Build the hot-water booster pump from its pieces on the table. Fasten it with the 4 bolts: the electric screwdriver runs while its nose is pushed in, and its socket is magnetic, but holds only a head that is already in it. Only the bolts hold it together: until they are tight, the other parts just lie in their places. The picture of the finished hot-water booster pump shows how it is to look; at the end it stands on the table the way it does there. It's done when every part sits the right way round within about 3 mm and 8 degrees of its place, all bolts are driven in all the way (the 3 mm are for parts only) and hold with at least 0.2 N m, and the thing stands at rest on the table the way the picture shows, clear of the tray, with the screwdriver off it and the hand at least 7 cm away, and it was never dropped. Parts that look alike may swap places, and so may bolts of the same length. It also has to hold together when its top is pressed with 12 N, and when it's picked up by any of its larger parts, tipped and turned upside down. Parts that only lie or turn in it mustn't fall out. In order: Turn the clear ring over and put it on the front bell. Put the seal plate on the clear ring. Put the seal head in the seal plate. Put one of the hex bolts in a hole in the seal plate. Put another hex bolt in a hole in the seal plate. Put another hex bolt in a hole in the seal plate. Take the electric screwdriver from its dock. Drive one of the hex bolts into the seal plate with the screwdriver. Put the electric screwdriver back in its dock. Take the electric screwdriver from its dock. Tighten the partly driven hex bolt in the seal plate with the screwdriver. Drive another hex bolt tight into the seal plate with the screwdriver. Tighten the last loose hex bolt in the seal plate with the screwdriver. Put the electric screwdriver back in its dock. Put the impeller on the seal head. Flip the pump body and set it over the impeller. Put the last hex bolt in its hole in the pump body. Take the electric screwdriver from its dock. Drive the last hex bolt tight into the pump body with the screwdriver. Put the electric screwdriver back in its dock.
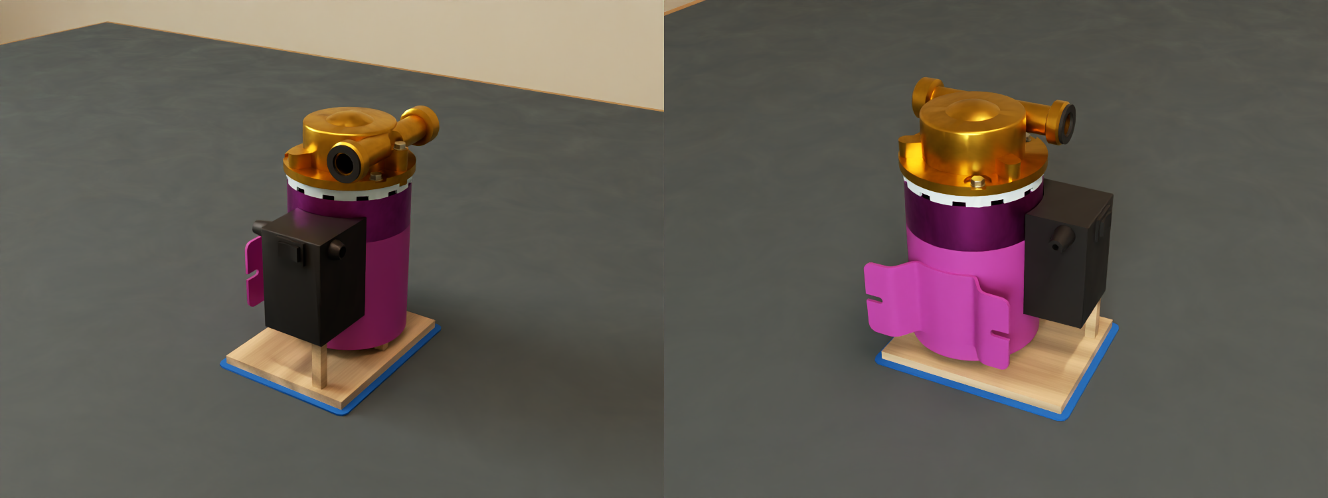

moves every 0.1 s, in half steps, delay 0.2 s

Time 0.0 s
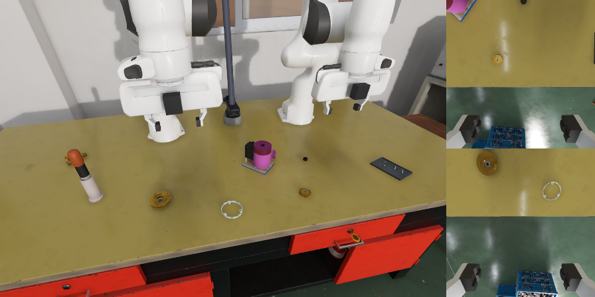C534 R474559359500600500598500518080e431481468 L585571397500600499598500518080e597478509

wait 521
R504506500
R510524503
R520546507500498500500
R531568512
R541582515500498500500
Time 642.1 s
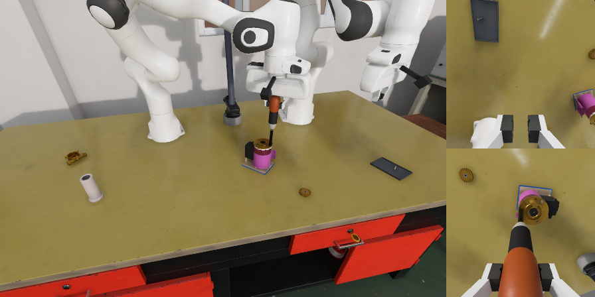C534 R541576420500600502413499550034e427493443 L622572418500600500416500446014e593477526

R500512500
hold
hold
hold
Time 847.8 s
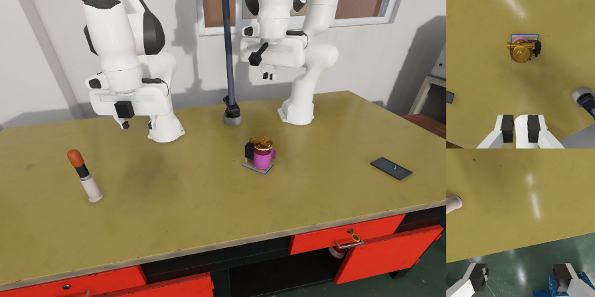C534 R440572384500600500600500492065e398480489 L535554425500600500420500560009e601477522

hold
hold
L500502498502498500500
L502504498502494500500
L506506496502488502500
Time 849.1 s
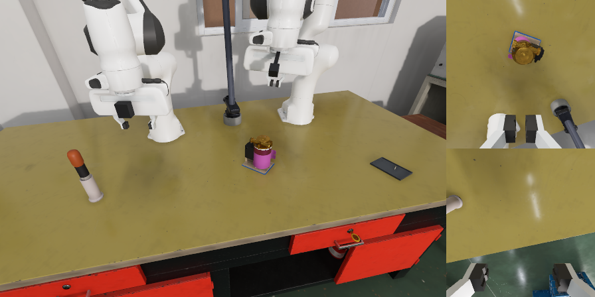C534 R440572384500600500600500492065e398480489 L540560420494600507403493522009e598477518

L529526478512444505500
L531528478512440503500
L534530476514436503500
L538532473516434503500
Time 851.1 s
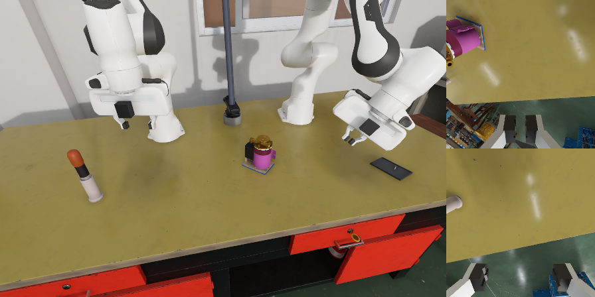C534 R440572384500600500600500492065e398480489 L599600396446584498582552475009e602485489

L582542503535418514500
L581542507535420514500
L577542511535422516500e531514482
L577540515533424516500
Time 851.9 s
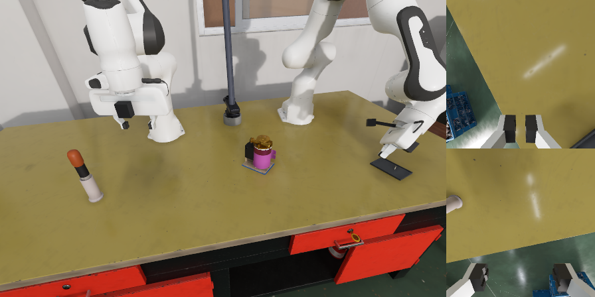C534 R440572384500600500600500492065e398480489 L634618401444578473526548584009e615492480

L560534524525440516500e528514492
L558530526523444516500
L550530527521448517500
L546528525519452517500e526512496
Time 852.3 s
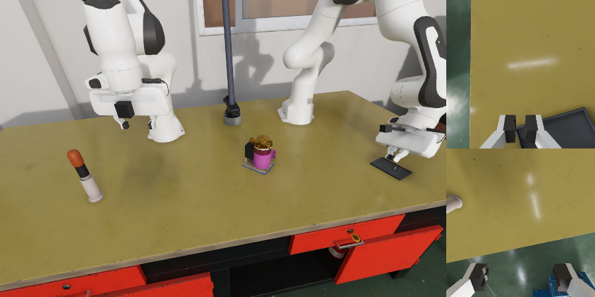C534 R440572384500600500600500492065e398480489 L647625406448577463478530593009e621495478

L542524525517458515500
L538520524515462513500
L531520520513466511500
L529518518511470511500
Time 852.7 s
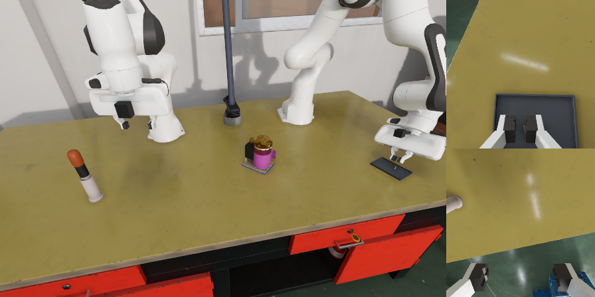C534 R440572384500600500600500492065e398480489 L656630411453577457445513583009e625497478

L523514515509476509500e516506503
L517510513507482508500
L513508511506486506500
L509506507504490502500
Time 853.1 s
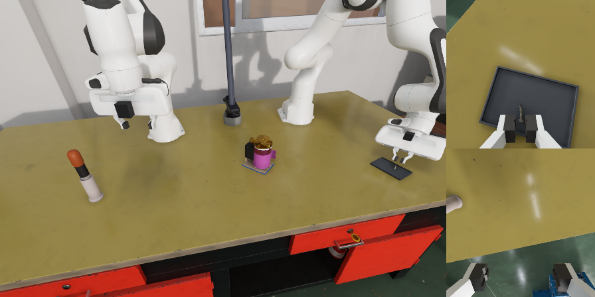C534 R440572384500600500600500492065e398480489 L661634415456577453430503571009e629499477

hold
L500500500500500500500
hold
hold
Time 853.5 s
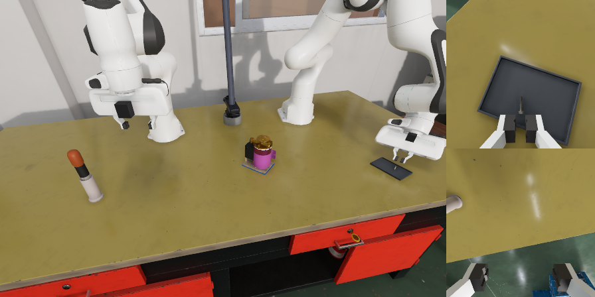C534 R440572384500600500600500492065e398480489 L662635416457577453427500568009e629499477

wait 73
L498504498
L493516492502500498500
L487528489
L489522491502500498500
hold
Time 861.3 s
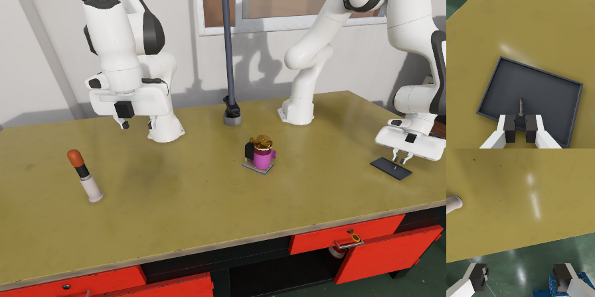C534 R440572384500600500600500492065e398480489 L661637415457578454427500568009e629501475

hold
hold
hold
hold
hold
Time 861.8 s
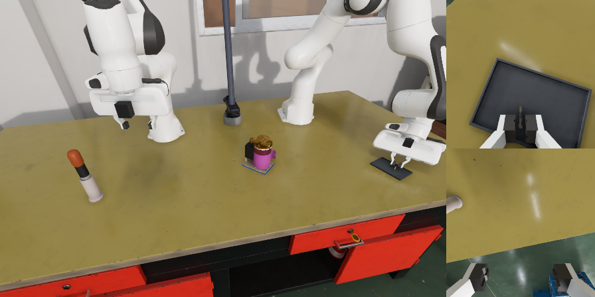C534 R440572384500600500600500492065e398480489 L661639414458578454427501568009e629502474

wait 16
L498500500500500500497
hold
hold
L502500500500500500497
hold
hold
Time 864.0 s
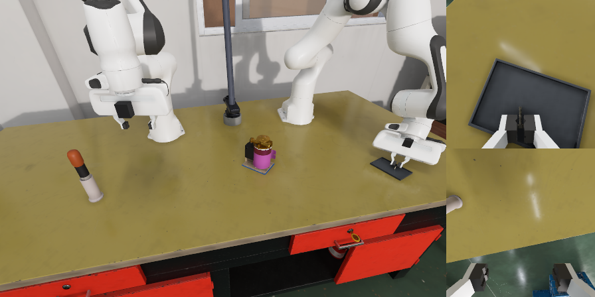C534 R440572384500600500600500492065e398480489 L661639414458578454427501568006e629501475

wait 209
L500494500
L500482500
L500468500
L500456500
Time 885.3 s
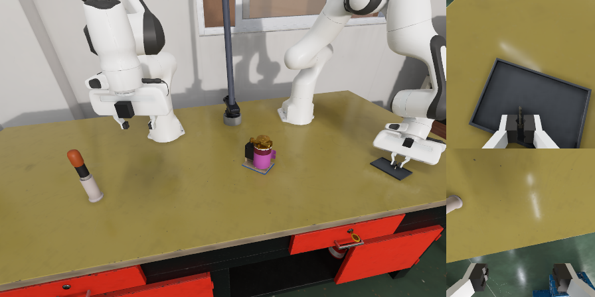C534 R440572384500600500600500492065e398480489 L661638414458578454427501568006e629500475

L500458500
L500468502
L500482502
hold
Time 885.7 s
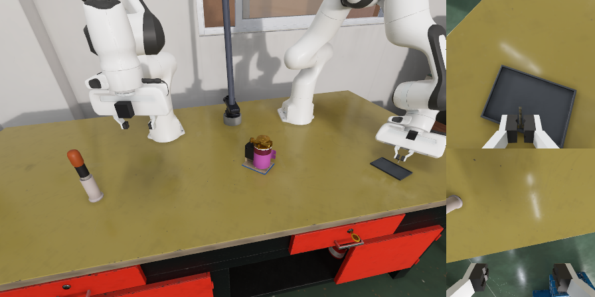C534 R440572384500600500600500492065e398480489 L661629414458578454427501568006e626495480

L500498500
hold
hold
hold
hold
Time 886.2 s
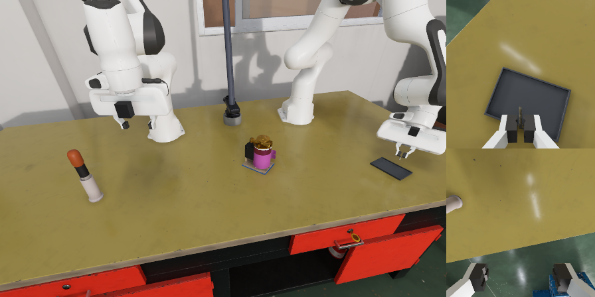C534 R440572384500600500600500492065e398480489 L661628414458578454427501568006e625495481

L498500498500502500500
L494500496500504500500
L489500493500508500500
L485498491502512498500
L481498487502516498500
L477496484502520498500
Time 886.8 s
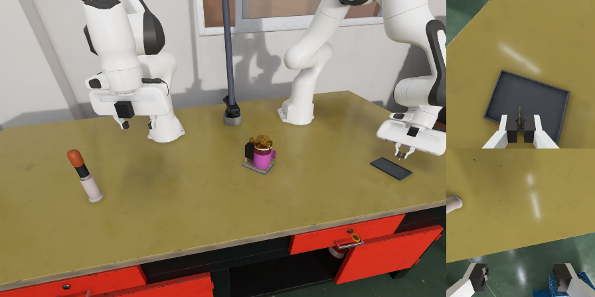C534 R440572384500600500600500492065e398480489 L659628413456579456430501571006e625495480

L473498482502524498500
L467496480504526496500
L463496480504530496500
L456494475502536494500
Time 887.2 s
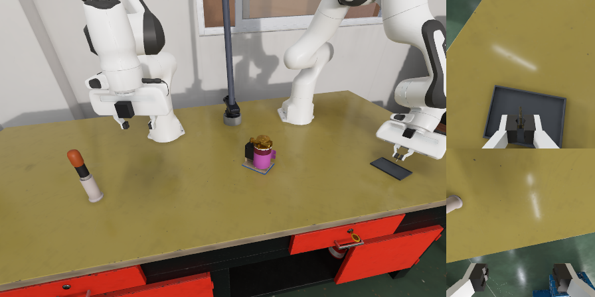C534 R440572384500600500600500492065e398480489 L654627410452580465442501582006e623496479

L452494475503540492500
L444492474503544492500
L438492474503550492500
L432492474501556490500
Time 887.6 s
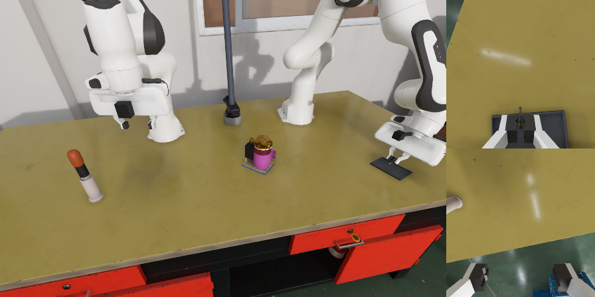C534 R440572384500600500600500492065e398480489 L644626405448583481467501595006e619496476

L424490475501562488500
L418488475499570486500
L408486478497578484500
L404484480493586482500
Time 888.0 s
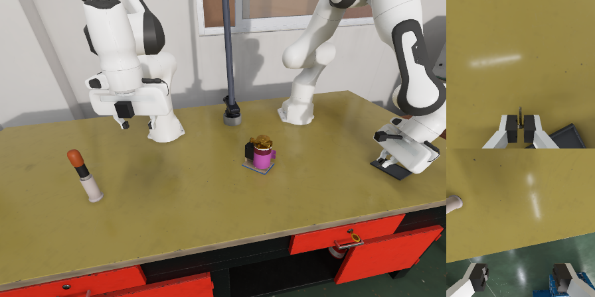C534 R440572384500600500600500492065e398480489 L629624399452588505512500599006e612497473

L397482485489596481500
L391480491485604481500
L390478497479612483500
L396476501475612490500
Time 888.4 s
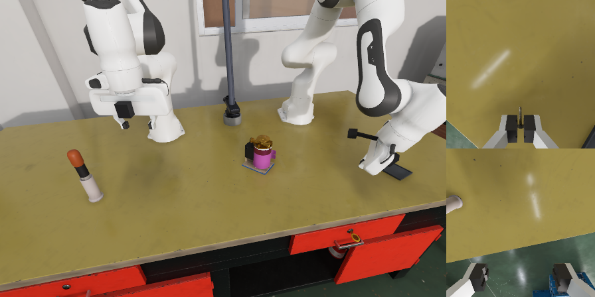C534 R440572384500600500600500492065e398480489 L607620395476594525573500569006e602495473

L406478504476604494500
L418480507478596499500
L429482511480588503500
L439482510480578507500
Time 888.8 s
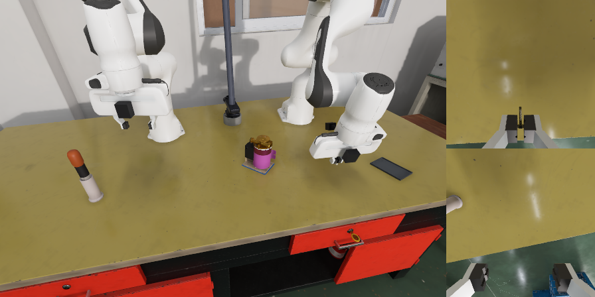C534 R440572384500600500600500492065e398480489 L585615396502599516600499493006e594490480

L445484512485572509500
L451486511487566509500
L457486511489560511500
L463486511491554511500
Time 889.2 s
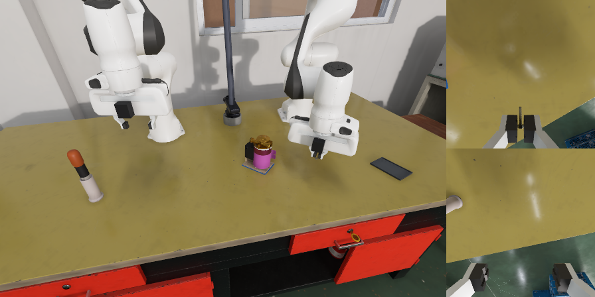C534 R440572384500600500600500492065e398480489 L572611398502600502578499437006e593487486

L465488512493550511500
L467488512495548512500
L469490510495548512500
L473490510497546512500
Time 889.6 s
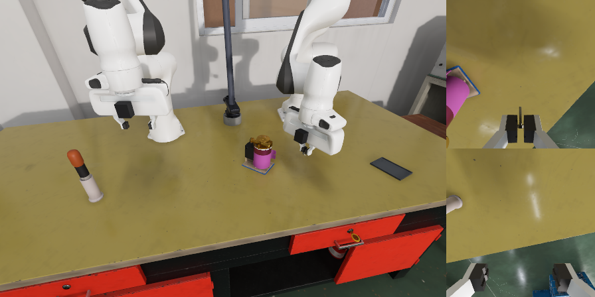C534 R440572384500600500600500492065e398480489 L564608401494600496545499411006e594485490

L473488512497544510500
L473488512499544512500
L473488512501544512500
L475488512501544512500
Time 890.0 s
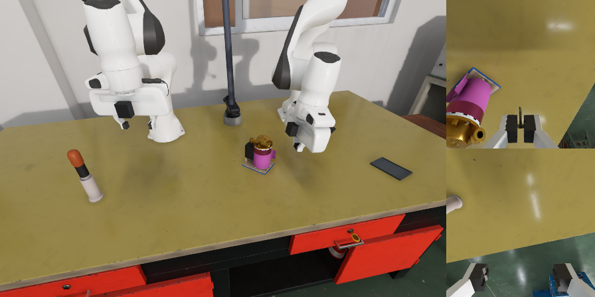C534 R440572384500600500600500492065e398480489 L557606403484599496511498401006e594484492

L473486512501546512500
L473486514503548514500
L471484514505552514500e512502493
L471482516507556514500
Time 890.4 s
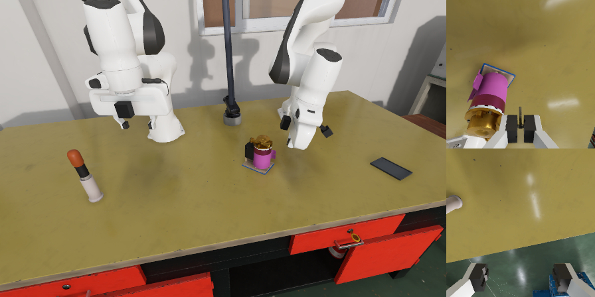C534 R440572384500600500600500492065e398480489 L552603406476597504476498403006e594484492

L469480516509562515500
L465476518513568515500e514512475
L467474520515572515500
L469472518517570513500
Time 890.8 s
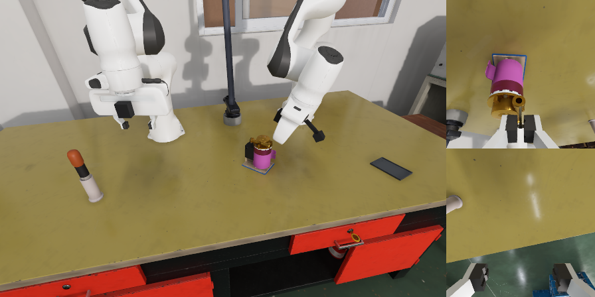C534 R440572384500600500600500492065e398480489 L545599409472593522436498423006e597485489

L473474516517566509500e513526455
L475476516516562507500
L479476511516558505500
L481476509516554501500
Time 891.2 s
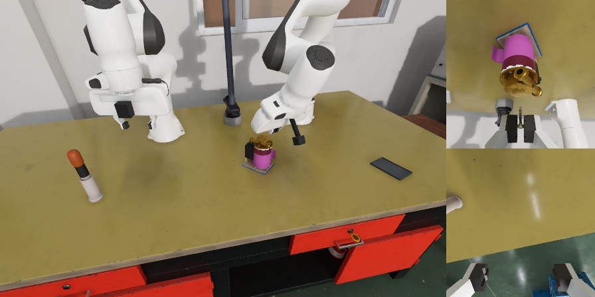C534 R440572384500600500600500492065e398480489 L538594413482588545406498466006e599490480

L483476509514550499500
L482476507514546499500
L484478505512542497500
L488480505512538497500
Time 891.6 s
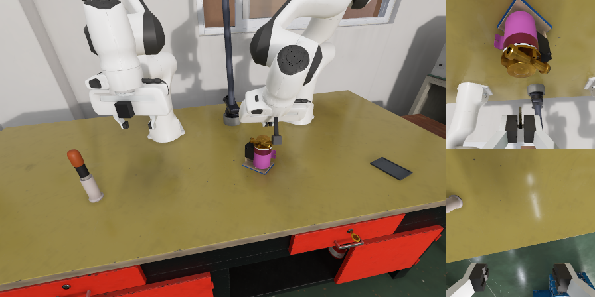C534 R440572384500600500600500492065e398480489 L534588415502582557400498505006e597496473

L488480505510536495500e484528473
L490482503508534495500
L488482503508532495500
L490484501508528495500
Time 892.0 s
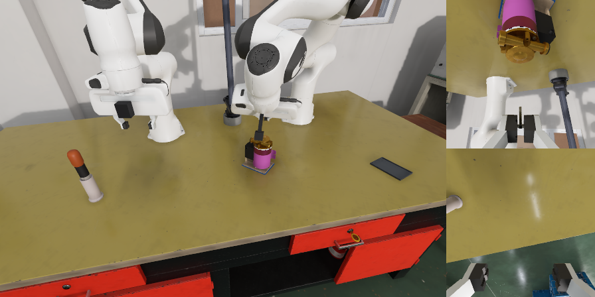C534 R440572384500600500600500492065e398480489 L531583416520577560406498533006e593501467

L492486501506524496500
L494488500504520496500
L494488500504516496500
L494492500504512498500
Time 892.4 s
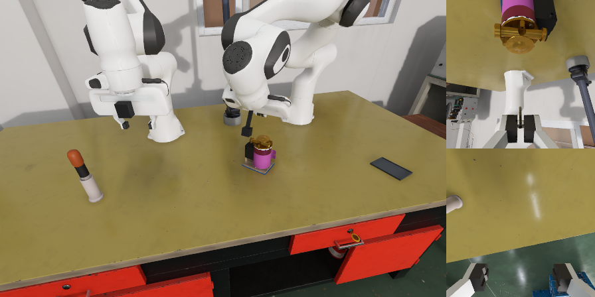C534 R440572384500600500600500492065e398480489 L529580417534574558414499552006e589504465

L496496500502508498500
L498498500500506498500
hold
hold
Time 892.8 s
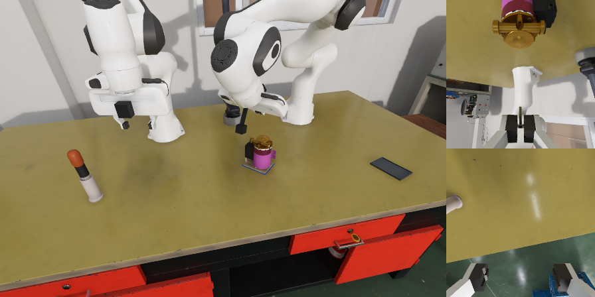C534 R440572384500600500600500492065e398480489 L528578417540572556419499559006e587505464

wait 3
L500504500
L500518500
L500538498
L498564498
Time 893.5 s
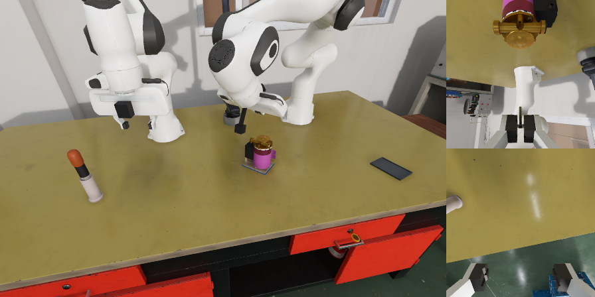C534 R440572384500600500600500492065e397481489 L528579417540573556419499559006e587505464

L498580498
L498584500
L500574500
L500552500
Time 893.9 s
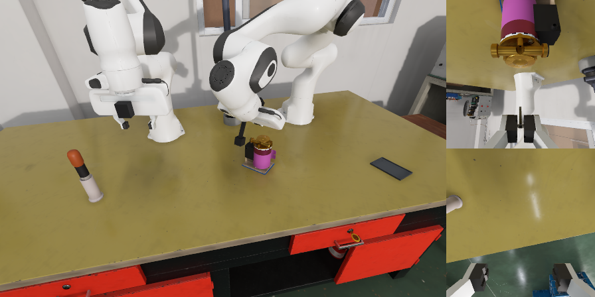C534 R440572384500600500600500492065e397481489 L528593416541572556419499559006e586511460

L500528500
L500510502
hold
hold
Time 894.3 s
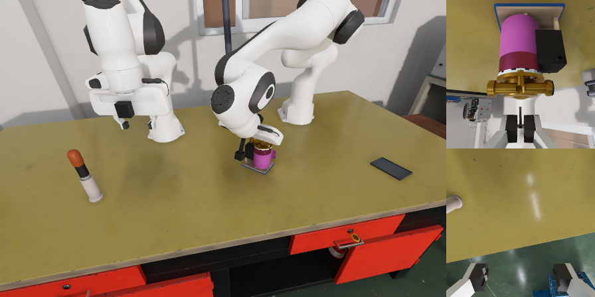C534 R440572384500600500600500492065e397481489 L528603416541572556420499559006e586514458

L500500500
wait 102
L500506500502502500500
L500522502502504500500
L502532504502504498500
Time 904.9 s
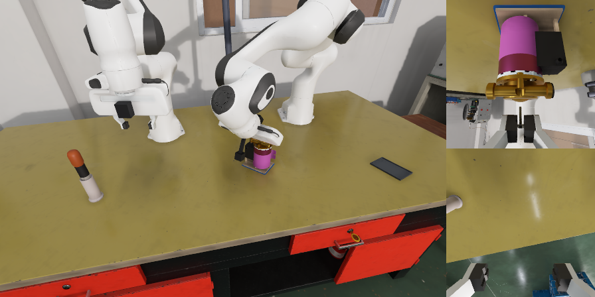C534 R440572384500600500600500492065e397481489 L528603416541572556420499559006e586514458

L502522504
hold
hold
hold
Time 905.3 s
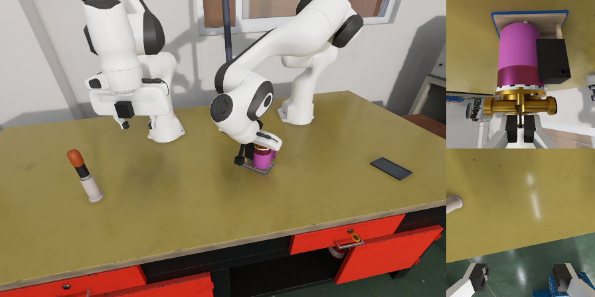C534 R440572384500600500600500492065e397481489 L528608417542571556421499561006e585516456

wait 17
L500502500498502502500
L500506500
L500506500498502502500
hold
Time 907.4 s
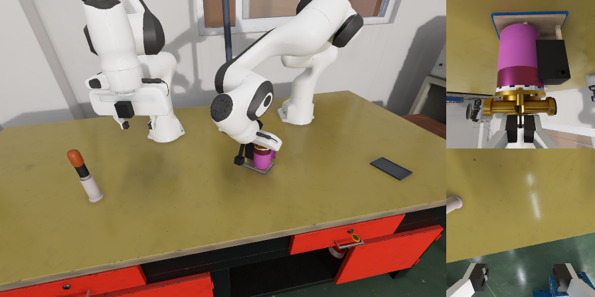C534 R440572384500600500600500492065e397481489 L528608417542572555421499562006e586516457

hold
hold
hold
hold
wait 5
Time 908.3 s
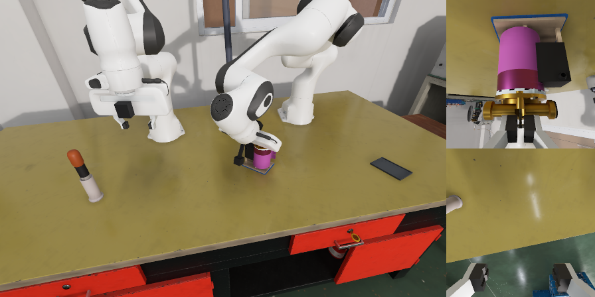C534 R440572384500600500600500492065e397481489 L528609417542573554422499562006e586515457

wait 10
L500504500500502500500
L500508500500504502500
L500510500500504502500
hold
hold
hold
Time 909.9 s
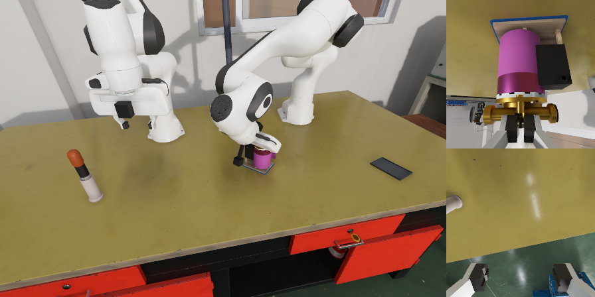C534 R440572384500600500600500492065e397481489 L528610417543573553423498564006e586516456

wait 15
L500500500500500500508
hold
hold
hold
hold
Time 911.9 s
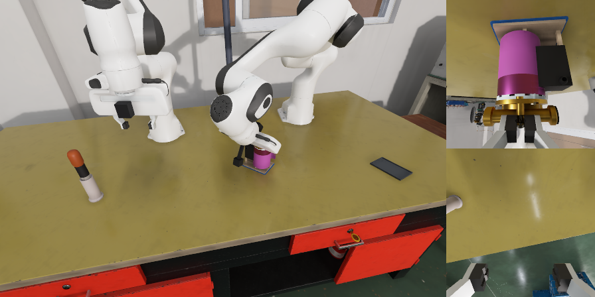C534 R440572384500600500600500492065e397481489 L528610417543573553423498564014e586516456

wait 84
R490500503500500500503 L498494496
R470498506 L491482489
R443498510500502500496e476508528 L491466479498496502500
R414500510498504500500 L500452468494486504500
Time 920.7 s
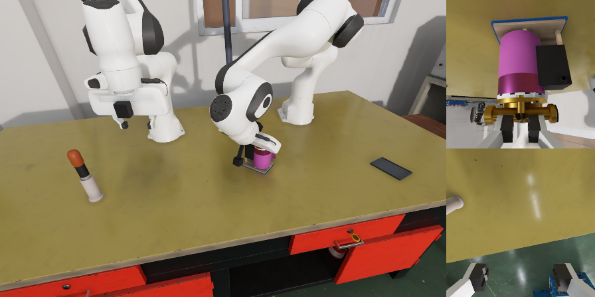C534 R437572385500600500600500492068e396481490 L527609416543573553423498564014e585516456

R396508507498504498500e470512538 L526448468490476505500
R388516503496504498500 L563460484488468505500
R390520501498506500496 L590474498488464503500
R390518499e493504511 L600482503486462501500
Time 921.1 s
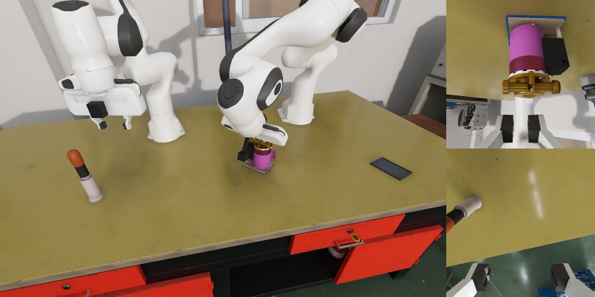C534 R416574386501600498599499489061e390484497 L533599410532578554414499551014e592509460

R388514499502506502500 L601480507484460499500
R390510505502506502500 L599476509482456497500
R402516507502504502500e500500498 L595472508478454497500
R428538501502504502500 L589472506476454496500
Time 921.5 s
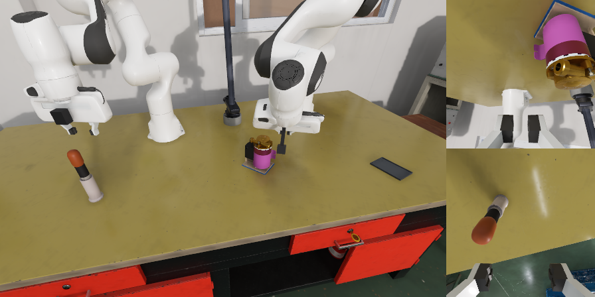C534 R392577387501600499599499485057e387485500 L555594412516584552403505523014e603494474

R458552499502502504503 L583472507476454494500
R482546499500502502500 L577470507474456496500
R496530498 L578468503474456496500
R502514498498500502495 L580468501474456496500
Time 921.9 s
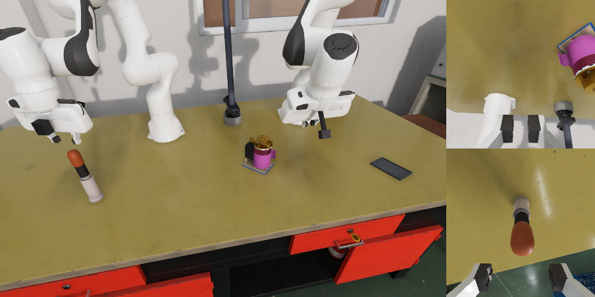C534 R381586387501600501599500483060e389484494 L573588413503592538401509487014e601482495

L582466502472456498500
L588464504474458498500
L595464506476460496500
L599468505480462493500
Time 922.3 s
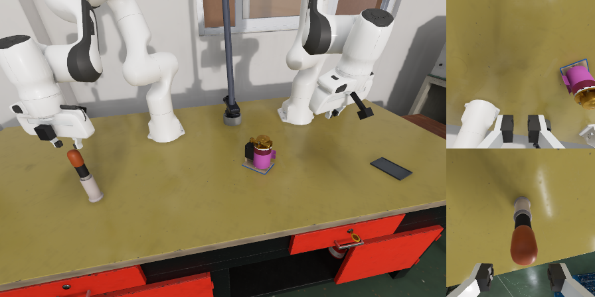C534 R381588387500600500599500483055e389483493 L591581414495598518411504454014e592478513

L597470508484466493500
L593472510487470493500
L581476513489476493500
L561484510493480492500
